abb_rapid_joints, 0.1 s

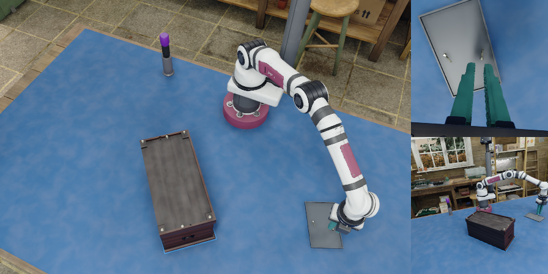R joints -48 66 51 -17 81 21, 334 407 47, -14 0 -99, -1 100 0, 12. Camera 835 221 1068, -51 -24 -82, -42 91 0
MoveAbsJ [-48.0,65.5,51.4,-16.9,81.0,21.5], vmax, fine, tool0;
g_MoveTo 12.1;

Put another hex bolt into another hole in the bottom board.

MoveAbsJ [-48.3,66.6,52.0,-15.9,78.7,22.3], vmax, fine, tool0;
